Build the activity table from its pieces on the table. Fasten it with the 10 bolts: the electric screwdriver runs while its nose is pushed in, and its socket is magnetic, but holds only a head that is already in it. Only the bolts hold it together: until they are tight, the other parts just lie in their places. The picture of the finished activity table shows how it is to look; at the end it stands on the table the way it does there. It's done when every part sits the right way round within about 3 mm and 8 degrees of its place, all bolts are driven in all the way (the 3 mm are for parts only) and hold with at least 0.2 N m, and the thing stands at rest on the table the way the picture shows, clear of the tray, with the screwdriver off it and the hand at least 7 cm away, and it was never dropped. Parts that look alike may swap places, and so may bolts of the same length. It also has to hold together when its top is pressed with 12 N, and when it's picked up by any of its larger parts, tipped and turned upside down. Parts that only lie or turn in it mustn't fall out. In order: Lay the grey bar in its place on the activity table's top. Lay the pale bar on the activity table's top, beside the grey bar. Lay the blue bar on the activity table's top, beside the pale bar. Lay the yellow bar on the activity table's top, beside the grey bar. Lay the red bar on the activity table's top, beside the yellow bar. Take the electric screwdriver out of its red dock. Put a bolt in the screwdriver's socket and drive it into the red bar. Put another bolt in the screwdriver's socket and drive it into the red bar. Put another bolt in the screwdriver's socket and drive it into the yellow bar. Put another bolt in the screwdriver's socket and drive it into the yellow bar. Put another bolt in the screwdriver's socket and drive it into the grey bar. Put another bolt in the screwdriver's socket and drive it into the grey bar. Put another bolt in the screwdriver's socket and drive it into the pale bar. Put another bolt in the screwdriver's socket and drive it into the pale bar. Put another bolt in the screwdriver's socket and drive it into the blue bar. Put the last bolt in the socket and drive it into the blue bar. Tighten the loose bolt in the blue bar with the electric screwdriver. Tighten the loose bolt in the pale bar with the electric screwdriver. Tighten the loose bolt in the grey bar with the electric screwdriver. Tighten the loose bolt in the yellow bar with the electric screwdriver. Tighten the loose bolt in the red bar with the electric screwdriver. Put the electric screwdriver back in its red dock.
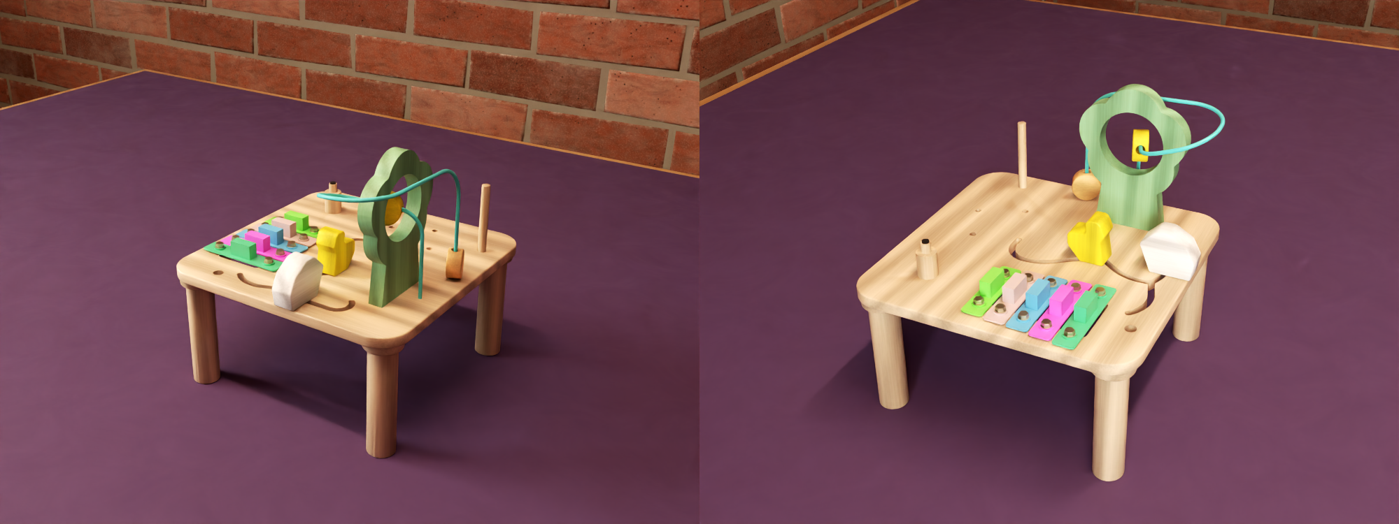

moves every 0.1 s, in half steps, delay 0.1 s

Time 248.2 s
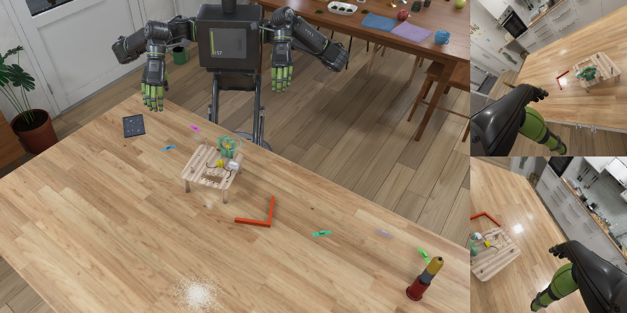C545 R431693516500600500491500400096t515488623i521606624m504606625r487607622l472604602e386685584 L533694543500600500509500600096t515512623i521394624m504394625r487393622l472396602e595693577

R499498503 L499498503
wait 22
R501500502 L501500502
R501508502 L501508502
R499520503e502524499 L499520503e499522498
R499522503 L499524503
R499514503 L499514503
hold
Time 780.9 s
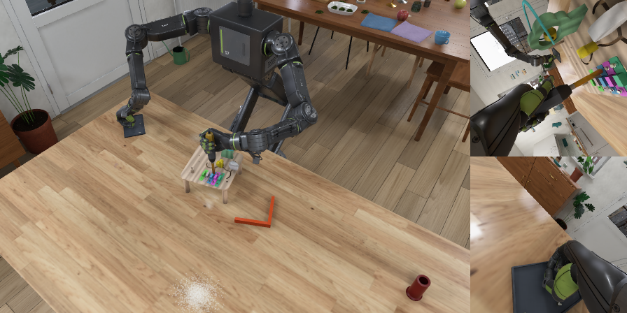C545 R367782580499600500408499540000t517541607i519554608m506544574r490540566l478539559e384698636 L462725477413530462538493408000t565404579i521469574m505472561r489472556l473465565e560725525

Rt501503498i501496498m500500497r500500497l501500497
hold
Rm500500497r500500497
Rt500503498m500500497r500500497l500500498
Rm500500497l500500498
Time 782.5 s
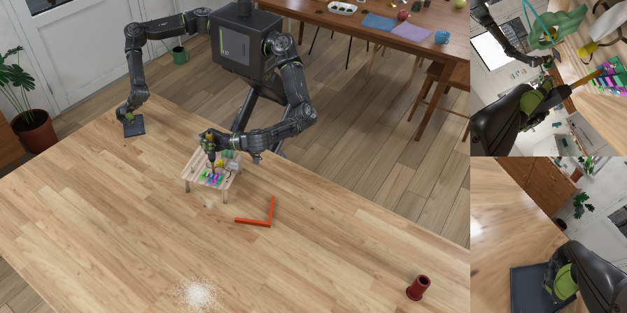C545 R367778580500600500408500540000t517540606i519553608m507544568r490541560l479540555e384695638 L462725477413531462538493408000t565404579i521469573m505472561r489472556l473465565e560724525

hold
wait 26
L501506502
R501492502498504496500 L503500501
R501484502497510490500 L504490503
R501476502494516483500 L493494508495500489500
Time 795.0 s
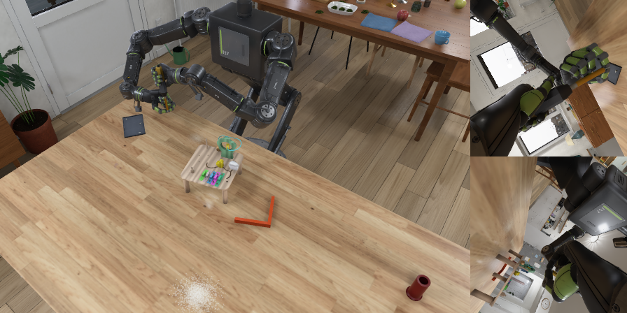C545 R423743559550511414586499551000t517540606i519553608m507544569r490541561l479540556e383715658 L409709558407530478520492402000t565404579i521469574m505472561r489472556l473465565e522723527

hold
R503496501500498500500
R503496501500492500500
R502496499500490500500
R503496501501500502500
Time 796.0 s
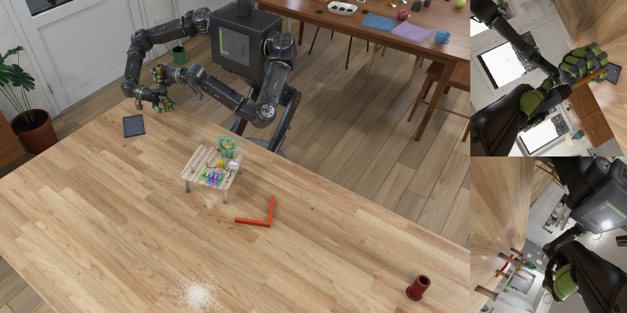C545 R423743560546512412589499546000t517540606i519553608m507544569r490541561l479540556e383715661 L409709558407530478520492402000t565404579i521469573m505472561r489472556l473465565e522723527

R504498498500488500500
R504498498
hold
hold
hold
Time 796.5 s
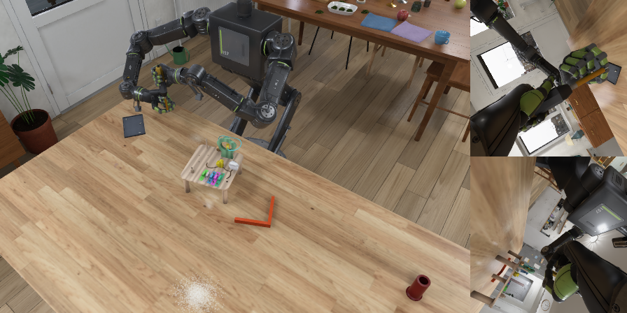C545 R423743559551511415586498552000t517540606i519553608m507544569r490541561l479540556e383715658 L409709558407530478520492402000t565404579i521469573m505472561r489472556l473465565e522723527

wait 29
R503498501
Ri500499500
Rt500499500i500501500
Rt500497500i500503500
Rt500494501i499505500
Rt500495500i499505500m500500502r500500501l500500501
Rr500500502l500500502
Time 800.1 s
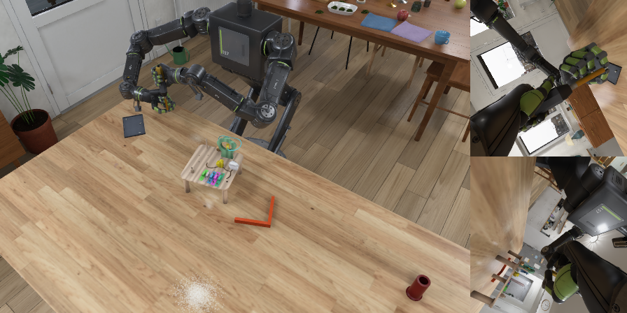C545 R423743560551511415586498552000t517538607i519556608m507544569r490541561l479540556e383715658 L409709558407530478520492402000t565404579i521469573m505472561r489472556l473465565e522723527

Rm500499503
R503498501m500500502r500500502l500500502
R502498504m500500502r500500502
R501500506m500500502l500499501
R497502511r500499502l500499501
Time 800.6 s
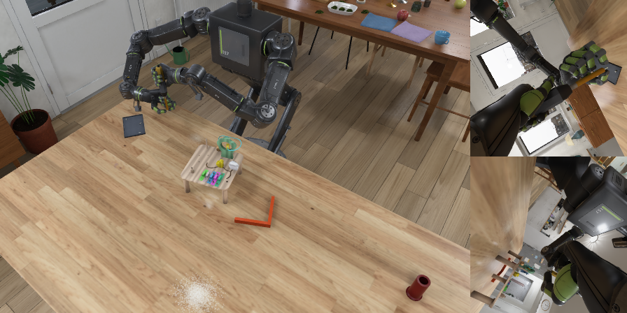C545 R423743560551511415586498552002t517534606i518559608m507543573r490541564l479540558e383715658 L409709558407530478520492402000t565404579i521469573m505472561r489472556l473465565e522723527

R493506517 L504496500
R488508524 L512496483501498497500
R485510528498498501500 L519498463503494496500
R486508521496498506500t500502499i500498499m500501499r500500499l500500499 L533502436503492496500
R488506513491498513500m500501498r500500498l501500498e496488506 L543506417504490495500e554496484
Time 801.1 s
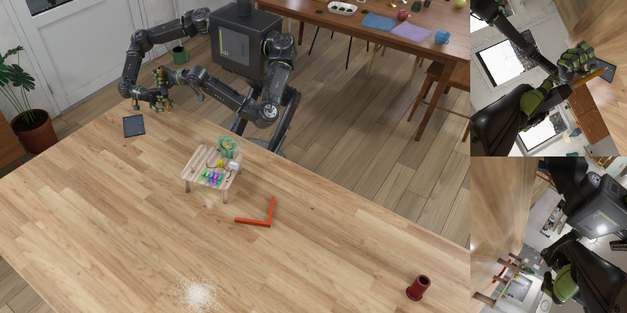C545 R419746565552511415585500552002t517534606i518559608m507543574r490540566l478539559e383715662 L412709553408532476523493403000t565404579i521469573m505472561r489472556l473465565e524723526

R490504507486498521500m500500497r500500497 L548508404506488495500
R488506508484498526500t500500501i500500501m499500502r500500501l500500501 L545508403506488495500
R483506511481496530500i500501501m499500502 L542508402506488495500
R480506513481494532500 L541508405506488495500
R480506514481494532500m500500501 L540510403506486495500
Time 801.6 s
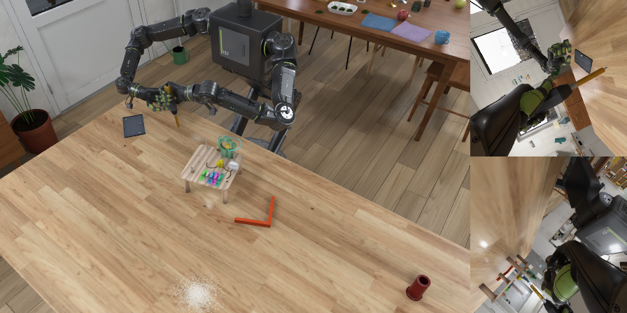C545 R415748568552510415581526553000t517536606i518559608m506543573r490540566l479539559e383712665 L423712526412537468533497406000t565404579i521469573m505472561r489472556l473465565e538723523

R482508514480494531500 L539508404504486495500
R481510512480492531500 L541506405504488495500
R480510510482490531500 L543504408506488495500e522488495
R480508510482490531500 L546508409507488496500
R480508510481490530500 L546510409507488496500
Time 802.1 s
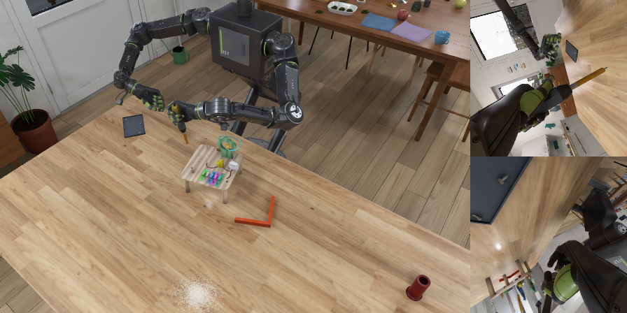C545 R409751571555510417565557550001t517536607i518559608m506543574r490540566l479539559e382709669 L434715500418542461543501410000t565404579i521469573m505472561r489472556l473465565e546721522

R479508511481488530500 L545510408506486495500
R479508511482488531500 L543504408506486495500
R479508511482488531500 L541506409507488496500e496478493
R477508512481486530500 L543510408507488496500
R476508510483486529500 L544510410505488497500
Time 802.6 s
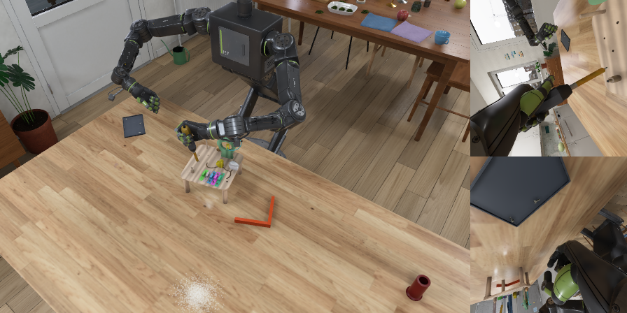C545 R404754574561513422540580544001t517536607i518559608m506543574r490540566l479539559e382708672 L446718475424547455553505415000t565404579i521469573m505472561r489472556l473465565e548718521

R476508510484486531500 L541510417505488497500
R479508511484484531500 L527516443505490497500
R480508510483482529500 L514526475503492496500
R481506512483482529500 L505520493
R482506514486482530500
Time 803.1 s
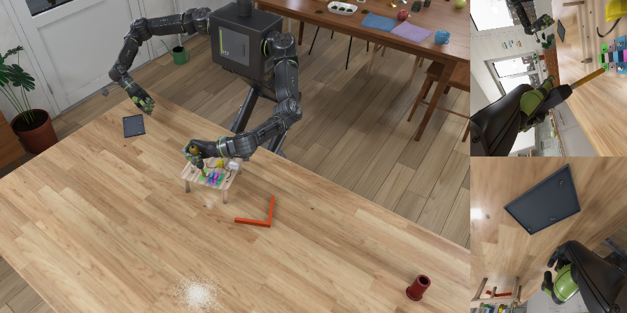C545 R397757577569519430510594534001t517536607i518559608m506543574r490540566l479539559e382706674 L453724459429550451560507420000t565404579i521469573m505472561r489472556l473465565e544715520

R482506514488482529500 L501496502
R481508512488482529500
R480508510486482530500 L501498502502500499500
R480506510488480529500
R480504510488480529500
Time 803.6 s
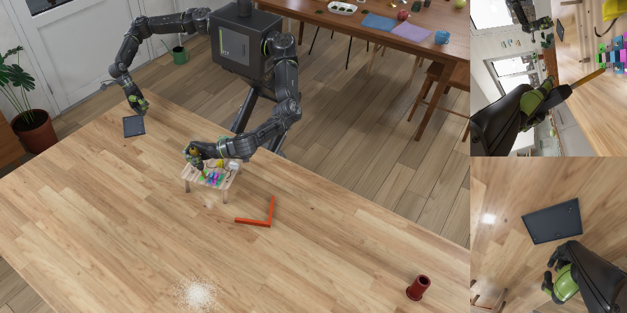C545 R392760580573530439479595521001t517536607i518559608m506543574r490540566l479539559e382705677 L453725459429550451560508421000t565404579i521469573m505472561r489472556l473465565e544715520

R479504511488478529500e499490503 L504494503
R480506510489478528500
R479506508489478528500
R480506510489478528500
R479506511489478528500
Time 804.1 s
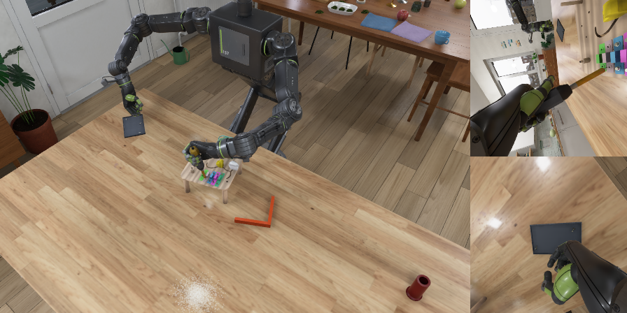C545 R386763583576544451452588504001t517536607i518559608m506543574r490540566l479539559e383704678 L453725459429550451560508421000t565404579i521469573m505472561r489472556l473465565e544715520

R480506513491478527500
R481506512492478529500
R483506511492476529500
R485506510494476528500
R483506511494478528500
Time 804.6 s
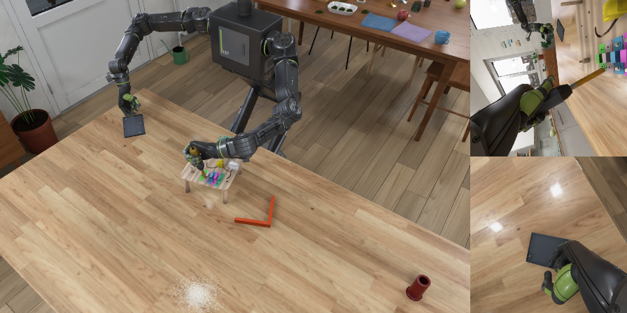C545 R380766586572559463432572484001t517536607i518559608m506543574r490540566l479539559e383703681 L453725459429550451560508421000t565404579i521469573m505472561r489472556l473465565e544715520

R481504512494476528500
R481504512496476527500
R482504509496476527500
R482504509496476527500
R482504509497474529500
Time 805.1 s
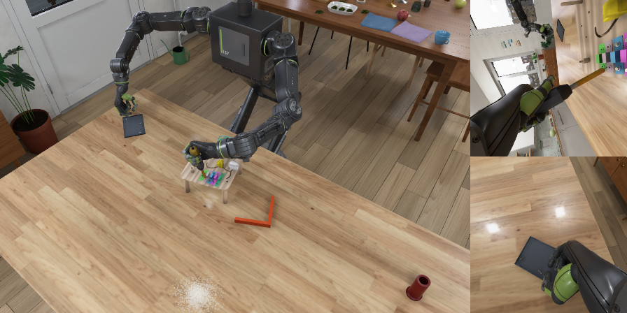C545 R375768589561575475422552465001t517536607i518559608m506543574r490540566l479539559e383702683 L453725459429550451560508421000t565404579i521469573m505472561r489472556l473465565e544715520

R482506509497474529500
R483508511498476528500
R484508513498476528500
R486506512498474528500
R486506512500474527500
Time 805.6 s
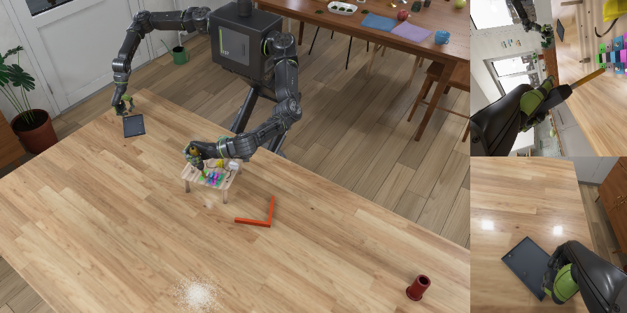C545 R369771592544589487422530445001t517536607i518559608m506543574r490540566l479539559e384702685 L453725459429550451560508421000t565404579i521469573m505472561r489472556l473465565e544715520

R486506512500476527500
R488506511500476527500
R488508511500476527500
R487510509500474527500
R486510507501474529500
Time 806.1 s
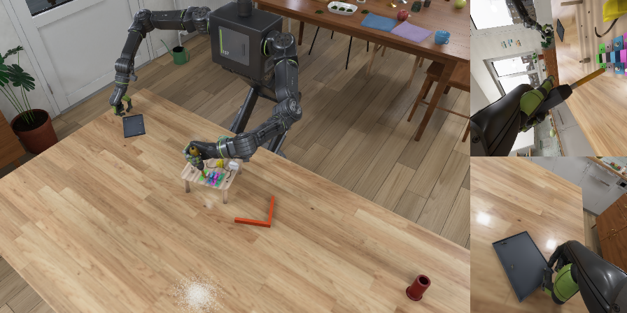C545 R364774595523597495432512427001t517536607i518559608m506543574r490540566l479539559e385702687 L453725459429550451560508421000t565404579i521469573m505472561r489472556l473465565e544715520

R493514504502476526500
R501518502503478523500
R504516500503484519500
R504510500500490513500
R503504501499494507500
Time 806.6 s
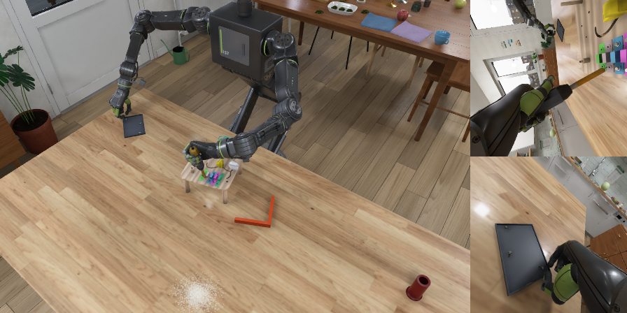C545 R361778596502600500446501416001t517536607i518559608m506543574r490540566l479539559e385703687 L453725459429550451560508421000t565404579i521469573m505472561r489472556l473465565e544715520

hold
R501498502501500502500
hold
hold
hold
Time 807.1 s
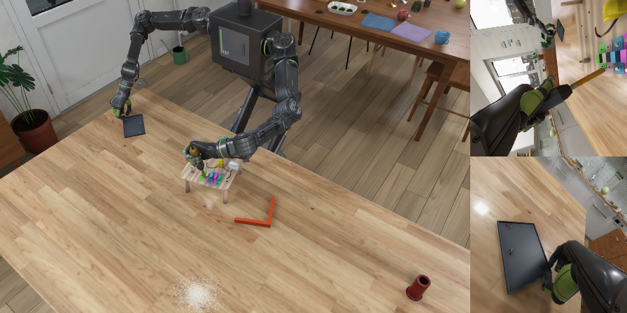C545 R361779596500600500448500415001t517536607i518559608m506543574r490540566l479539559e385704687 L453725459429550451560508421000t565404579i521469573m505472561r489472556l473465565e544715520

hold
hold
hold
hold
hold
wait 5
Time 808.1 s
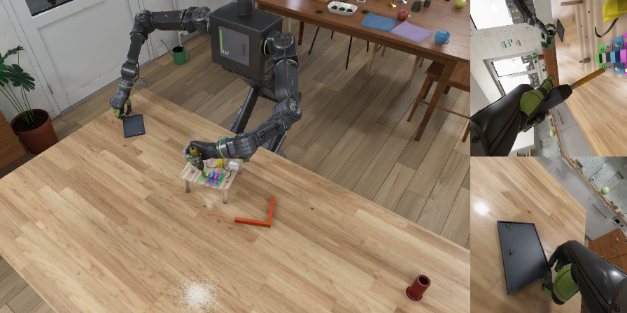C545 R361779596500600500448500415001t517536607i518559608m506543574r490540566l479539559e385704687 L453725459429550451560508421000t565404579i521469573m505472561r489472556l473465565e544715520

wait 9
L501500502
L499504503501500497500
L501506502
L501502502
hold
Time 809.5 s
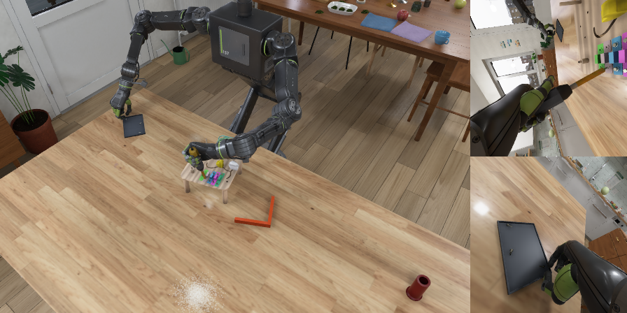C545 R361779596500600500448500415001t517536607i518559608m506543574r490540566l479539559e385704687 L453726459429551451560507421000t565404579i521469573m505472561r489472556l473465565e543715520

L503498501
hold
hold
L503496501
L502496499
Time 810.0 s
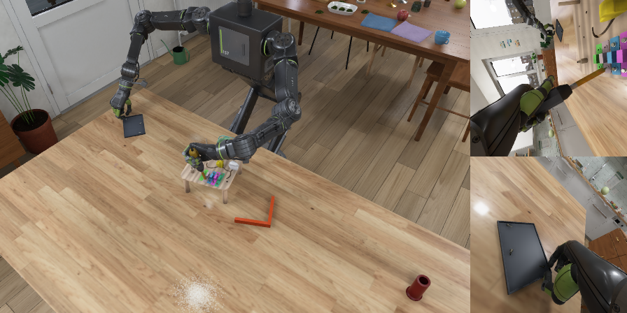C545 R361779596500600500448500415001t517536607i518559608m506543574r490540566l479539559e385704687 L453726458429551451560507421000t565404579i521469573m505472561r489472556l473465565e543715520

hold
L502496504498500501500
L507490514491500505500
L514486522483500506500
L516484528479500506500
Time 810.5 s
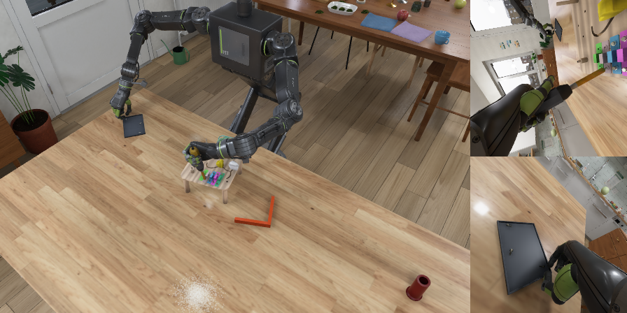C545 R361779596500600500448500415001t517536607i518559608m506543574r490540566l479539559e385704687 L453725460428547448560505420000t565404579i521469573m505472561r489472556l473465565e545716520

L515486530477500507500e550524510
Re498494496 L514488531478500509500
L511488530479500508500
L506488520487500505500
L504496507
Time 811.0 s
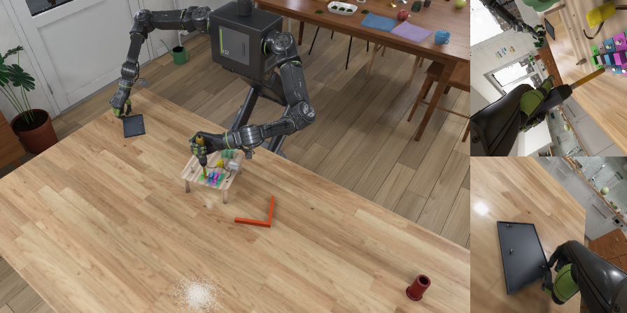C545 R361779596500600500448500415001t517536607i518559608m506543574r490540566l479539559e385703687 L456722467426530440561493421000t565404579i521469573m505472561r489472556l473465565e558722524

L501496502500502500500
hold
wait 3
L503496501500500500500
hold
hold
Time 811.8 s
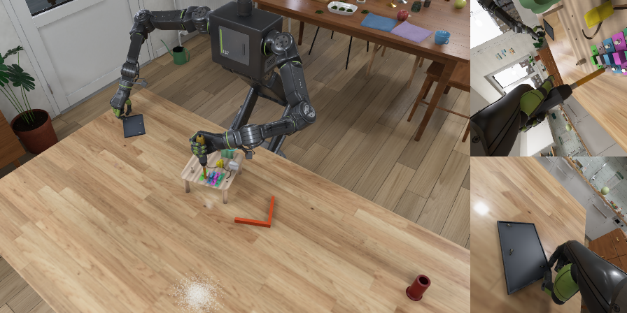C545 R361779596500600500448500415001t517536607i518559608m506543574r490540566l479539559e385703687 L456722467425529440560492421000t565404579i521469573m505472561r489473556l473465565e558723524

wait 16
L502498504
L503500501
L504502500
L503502501
L501500502
